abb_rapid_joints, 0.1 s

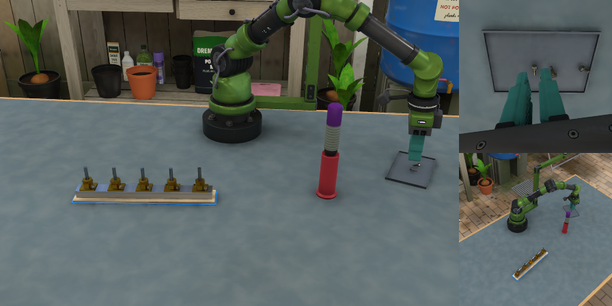R joints -47 46 32 85 -44 65 -11, 181 466 52, 0 4 -100, -98 18 0, 15. Camera 1293 145 668, -86 -10 -50, -11 99 -1
MoveAbsJ [-47.2,45.7,32.2,84.9,-44.5,64.7,-10.9], vmax, fine, tool0;
g_MoveTo 14.6;

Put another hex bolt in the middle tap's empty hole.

MoveAbsJ [-45.8,45.6,33.0,88.2,-44.4,60.6,-12.0], vmax, fine, tool0;
